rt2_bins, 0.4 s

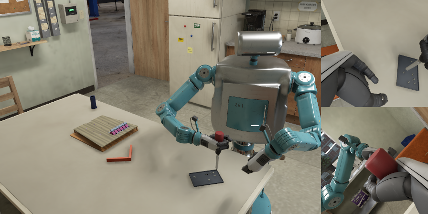R 431 -41 229, -50 87 -2, 87 49 -7, 0, tips 35 65 102, 20 39 66, 6 39 65. L 511 37 178, -66 -34 -67, -74 44 50, 14, tips 15 -26 124, 15 -68 125, 7 -44 74. Base. Camera 1512 33 899, -85 -32 -43, -34 94 -3

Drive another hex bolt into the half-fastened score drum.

0 128 128 128 128 128 128 255 128 129 127 127 128 128 128 128 128 128 128 128 128 128 128 217 128 128 128 128 128 128 128 128 128 113 70 112
